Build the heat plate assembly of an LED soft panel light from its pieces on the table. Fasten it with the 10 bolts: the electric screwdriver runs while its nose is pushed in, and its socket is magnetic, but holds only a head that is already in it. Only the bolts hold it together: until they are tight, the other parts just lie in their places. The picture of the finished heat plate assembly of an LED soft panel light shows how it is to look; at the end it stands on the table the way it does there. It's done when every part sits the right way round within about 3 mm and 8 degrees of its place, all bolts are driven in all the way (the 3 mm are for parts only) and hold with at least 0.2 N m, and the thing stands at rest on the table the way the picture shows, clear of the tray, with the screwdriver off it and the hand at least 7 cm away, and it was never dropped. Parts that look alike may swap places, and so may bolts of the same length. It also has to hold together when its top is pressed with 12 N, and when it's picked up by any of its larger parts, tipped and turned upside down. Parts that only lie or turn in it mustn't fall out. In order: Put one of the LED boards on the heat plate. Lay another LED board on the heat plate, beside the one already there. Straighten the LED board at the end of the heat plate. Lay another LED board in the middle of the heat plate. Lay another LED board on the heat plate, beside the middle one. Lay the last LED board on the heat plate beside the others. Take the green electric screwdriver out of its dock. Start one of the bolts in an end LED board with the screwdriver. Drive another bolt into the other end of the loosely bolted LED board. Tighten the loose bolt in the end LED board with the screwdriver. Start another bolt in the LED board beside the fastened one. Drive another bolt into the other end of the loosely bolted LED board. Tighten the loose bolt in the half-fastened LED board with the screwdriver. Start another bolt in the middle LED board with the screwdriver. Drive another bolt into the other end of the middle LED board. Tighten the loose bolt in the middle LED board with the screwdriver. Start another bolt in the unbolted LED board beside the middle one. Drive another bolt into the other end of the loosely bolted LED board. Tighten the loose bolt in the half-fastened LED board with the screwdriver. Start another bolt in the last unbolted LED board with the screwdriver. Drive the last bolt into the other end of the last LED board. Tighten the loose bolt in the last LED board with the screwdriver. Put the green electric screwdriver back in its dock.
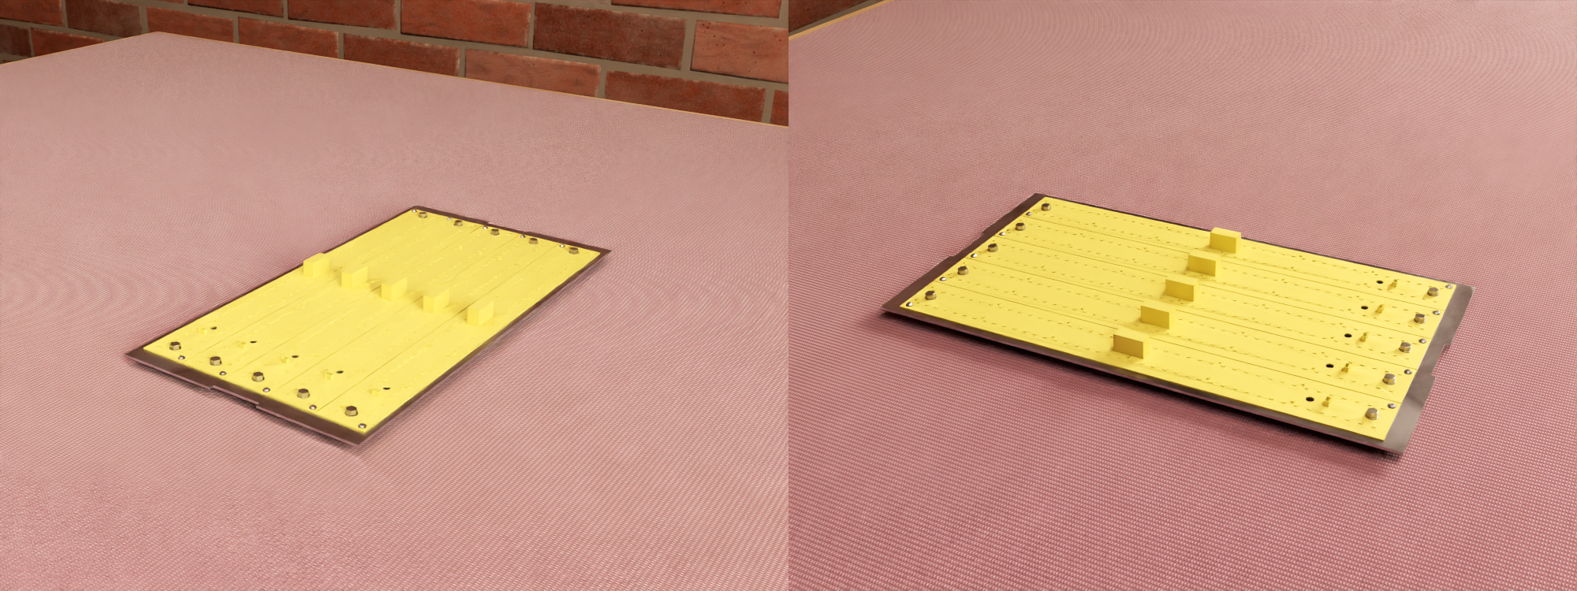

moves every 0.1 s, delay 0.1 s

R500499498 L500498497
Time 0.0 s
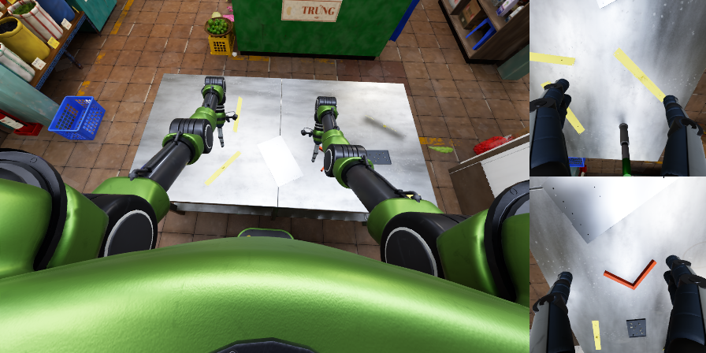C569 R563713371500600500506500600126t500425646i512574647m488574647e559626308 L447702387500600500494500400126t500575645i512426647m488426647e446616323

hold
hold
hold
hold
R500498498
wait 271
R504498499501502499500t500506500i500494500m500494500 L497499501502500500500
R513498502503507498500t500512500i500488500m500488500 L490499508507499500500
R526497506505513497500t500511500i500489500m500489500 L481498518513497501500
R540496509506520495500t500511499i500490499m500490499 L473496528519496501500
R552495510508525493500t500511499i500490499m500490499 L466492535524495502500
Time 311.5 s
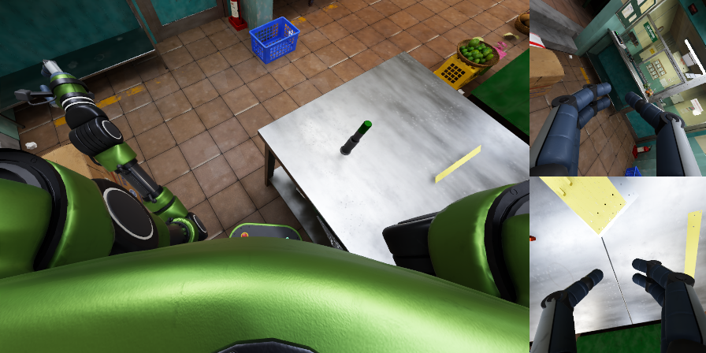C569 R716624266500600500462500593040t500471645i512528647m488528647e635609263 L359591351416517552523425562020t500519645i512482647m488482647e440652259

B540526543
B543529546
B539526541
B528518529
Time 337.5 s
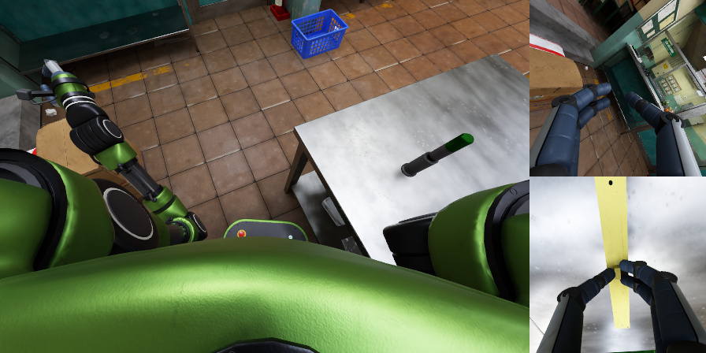C568 R731624268501600500464500593005t500488645i512511646m488510646e642588266 L356591353416517552523425562020t500519645i512482647m488482647e437651262

B487493500
Rm500499500 B482491500
B477489499
B473488499
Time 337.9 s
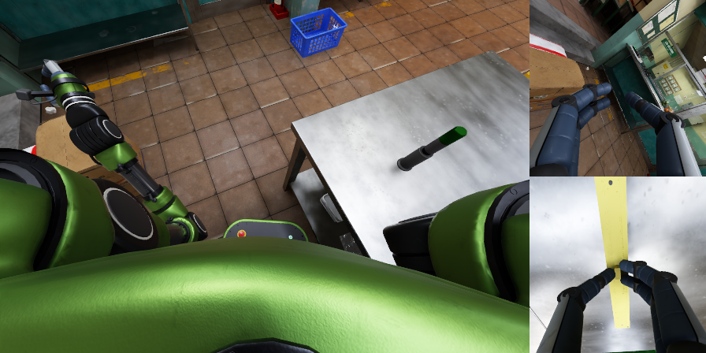C570 R734623267501600500465500594005t500488645i512511646m488510647e645587266 L360590355417517552524425562020t500519645i512482647m488482647e440650264

Rt500502499m500498499 B469486499
B465484500
B461481500
Ri500498500 B457479499
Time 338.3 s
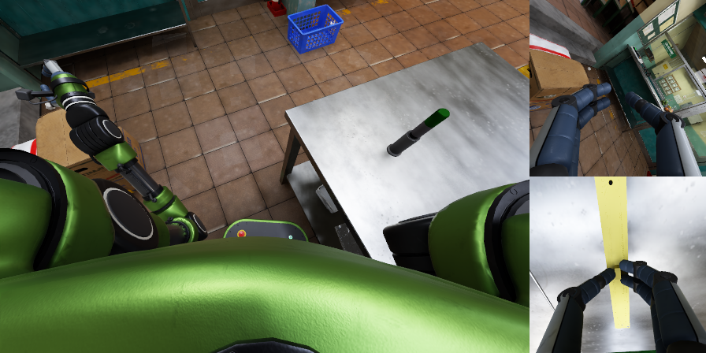C569 R731628265501600500464500593005t500488645i512511646m488510646e641591265 L356594351416517552523425562020t500519645i512482647m488482647e436655261

B454478499
B451477499
B447475499
B444474499
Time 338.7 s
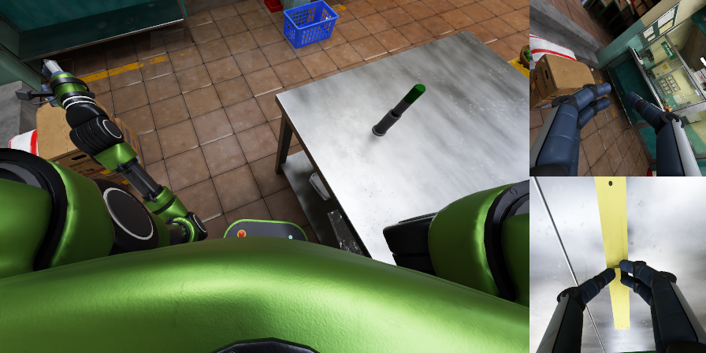C569 R734624262501600500464500593005t500488645i512510647m488510646e644587263 L360590349417517552524425562020t500519645i512482647m488482647e439651260

B441472499
B439471499
B437470499
B436470499
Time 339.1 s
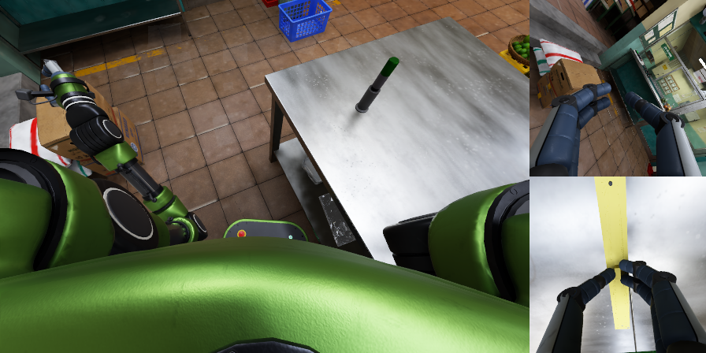C569 R732627263501600500465500593005t500488645i512510647m488510646e642590264 L358593350417517552524425562020t500519645i512482647m488482647e437654262

B434469499
Ri500498499 B432468499
B431467499
B431467499
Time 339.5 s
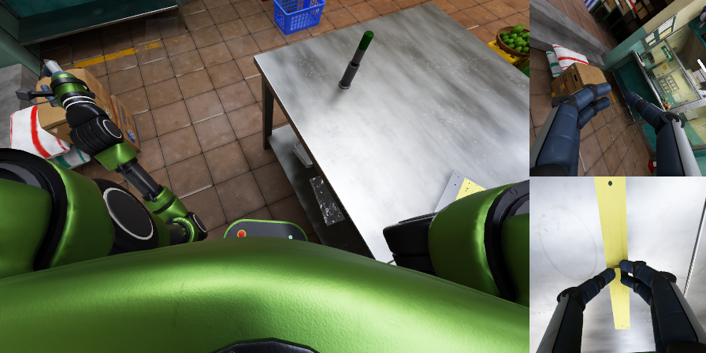C569 R732625264501600500465500594005t500488645i512510647m488510646e643589262 L358592352417517553524425562020t500519645i512482647m488482647e438652260

B430467499
B430467499
B430467499
B431467499
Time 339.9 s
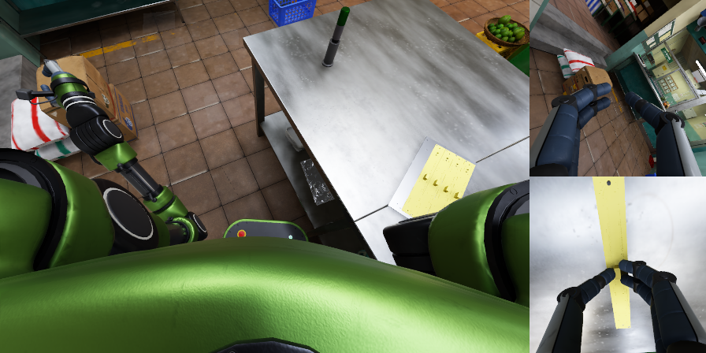C568 R734630261501600500464500593005t500488645i512510646m488510646e643594263 L359596346416517552523425562020t500519645i512482647m488482647e438657259

B432468499
B433468499
B435469499
B436470499
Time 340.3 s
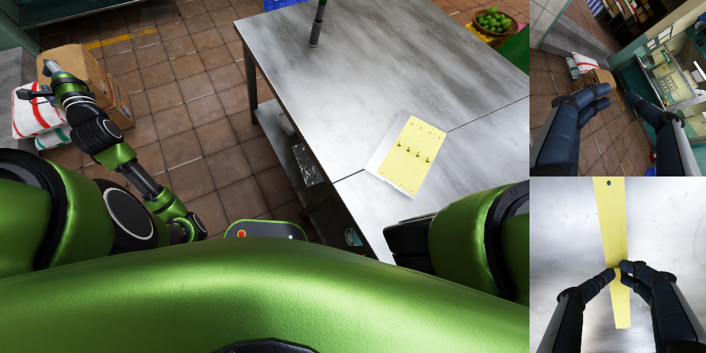C569 R733625263501600500465500594005t500488645i512510646m488510646e643588265 L359591352417517553524425562020t500519645i512482647m488482647e438652263

B438471498
B441472499
B444473499
B446474499
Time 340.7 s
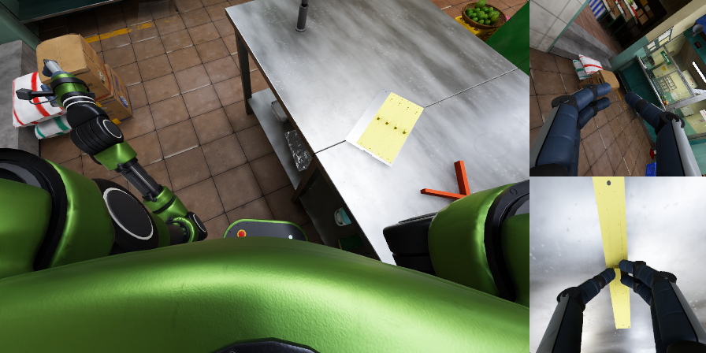C568 R731625263501600500466500594005t500488645i512510646m488510646e642589263 L358591356417517553524425562020t500519645i512482647m488482647e437652263

B449476499
B452478499
B456479499
B460481500
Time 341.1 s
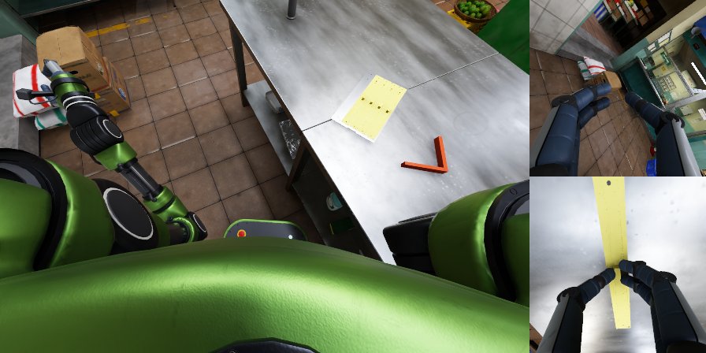C568 R732629264501600500465500594005t500488645i512510646m488510646e642593265 L358596352417517552524425562020t500519645i512482647m488482647e437656263

B464483500
B467485499
B472486499
B476488500
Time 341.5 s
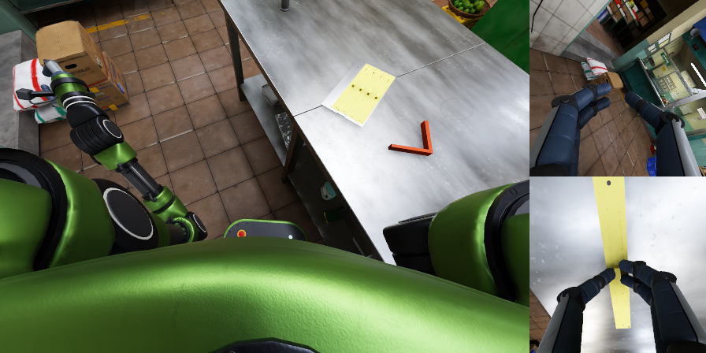C568 R734625265501600500465500594005t500488645i512510646m488510646e644588265 L360591354417517553524425562020t500519645i512482647m488482647e439652264

B481491500
B485493500
B490495500
B494497500
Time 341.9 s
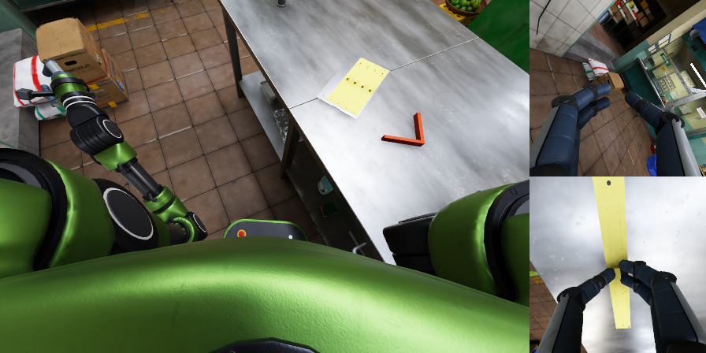C569 R730625268501600500463500593005t500488645i512510646m488510646e641589266 L354592349416517551522425563020t500519645i512482647m488482647e436652259

R499499500
hold
hold
hold
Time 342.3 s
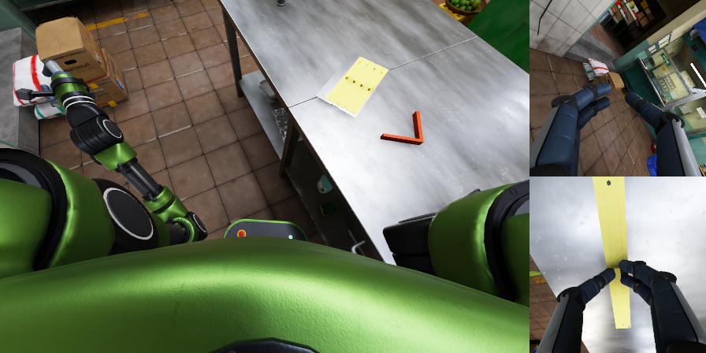C569 R730625269501600500463500593005t500488645i512510646m488510646e641589265 L354592350416517551522425563020t500519645i512482647m488482647e436652259

hold
hold
hold
hold
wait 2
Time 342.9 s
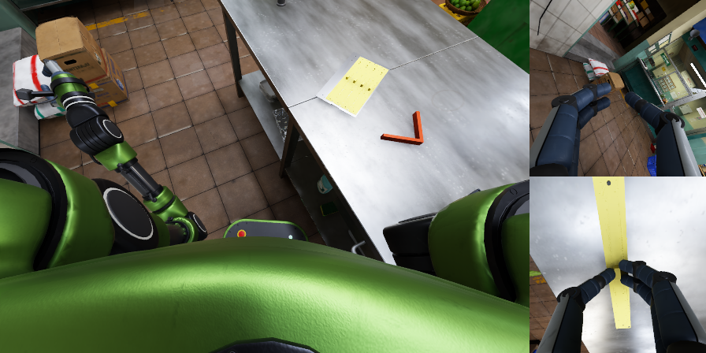C569 R730625268501600500463500593005t500488645i512510646m488510646e641589265 L354592349416517551522425563020t500519645i512482647m488482647e436652259

hold
Rm500499500
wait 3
Rm500498499
hold
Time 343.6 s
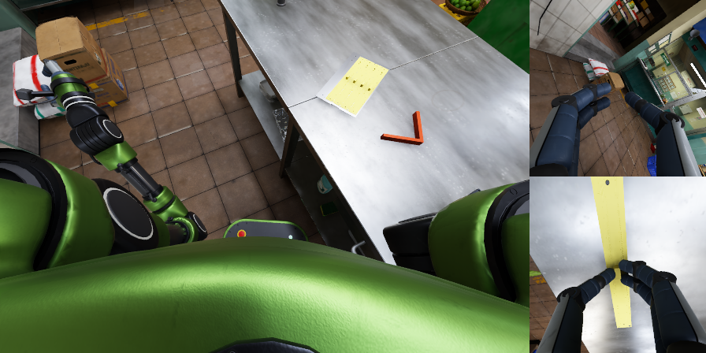C569 R730625268501600500463500593005t500488645i512510646m488511647e641589265 L354592349416517551522425563020t500519645i512482647m488482647e436652259

hold
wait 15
Rm500499500
R499494499 L499496499e500496500
R499486499e500487500 L499488499e500488500
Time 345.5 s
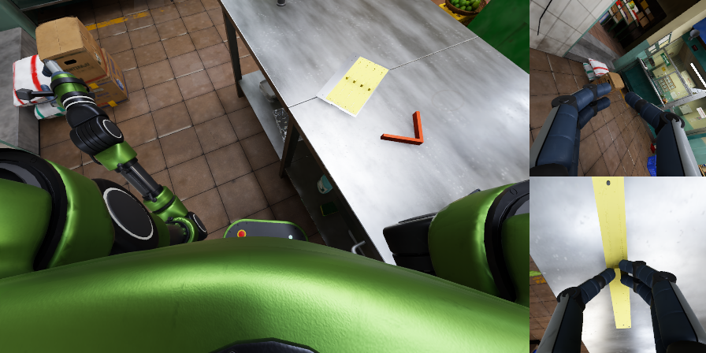C569 R730625268501600500463500593005t500488645i512510646m488510647e641589265 L354592349416517551523425563020t500519645i512482647m488482647e436652259

R499476499e500477500 L499478499e500478500
R499470499m500498499e500470500 L499471499e500470500
R499468499e500467500 L499469499e501467499
R499470499e500469500 L499471499e501469499
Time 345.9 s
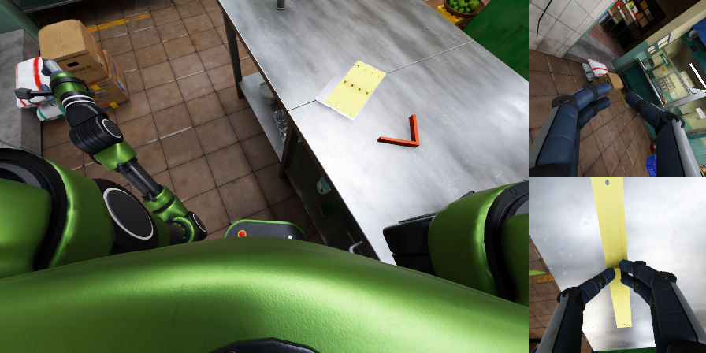C569 R730620263501600500465500594005t500488645i512510646m488511647e641582261 L356586351417517552524425562020t500519645i512482647m488482647e436646259

R499476499e500475500 L499477499e501474498
L499486499
R499494499
hold
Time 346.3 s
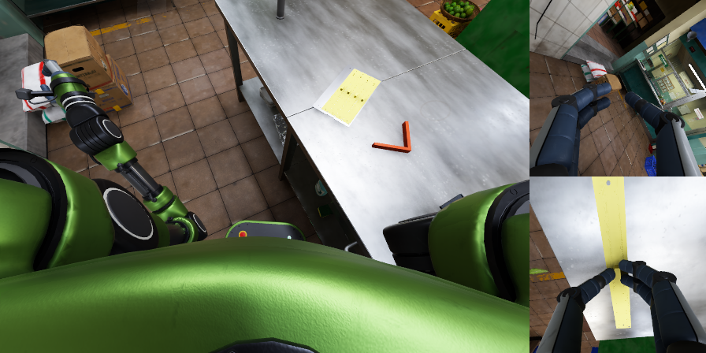C569 R733624265501600500465500594005t500488645i512510646m488510646e644587264 L360590356417517553524425562020t500519645i512482647m488482647e439651263

R499497500
hold
hold
hold
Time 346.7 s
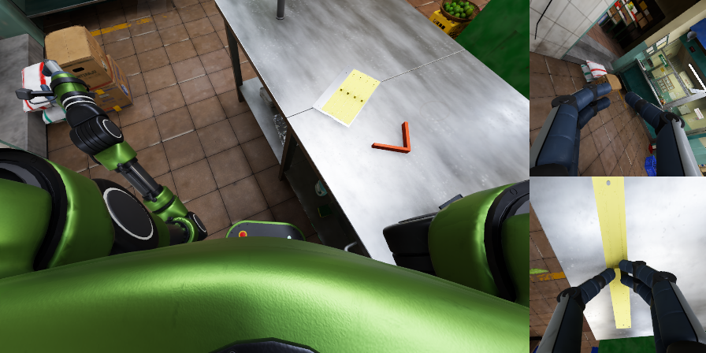C569 R733624265501600500465500594005t500488645i512510646m488510646e644588264 L360590356417517553524425562020t500519645i512482647m488482647e439651263

hold
B502501500
B511503500
B522505500
B528507500
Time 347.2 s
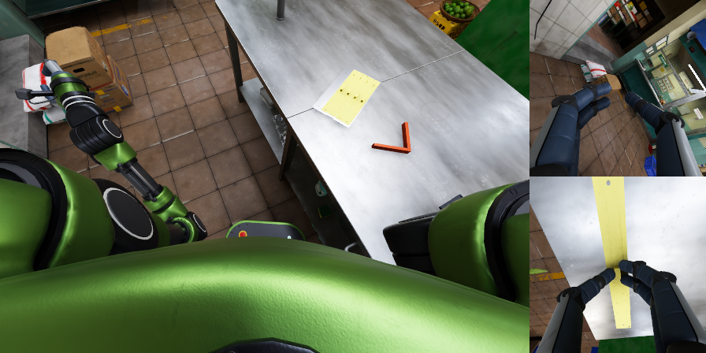C569 R733624266501600500465500594005t500488645i512510646m488510646e644588266 L359590356417517553524425562020t500519645i512482647m488482647e439651265

L498503504 B523506500
hold
hold
hold
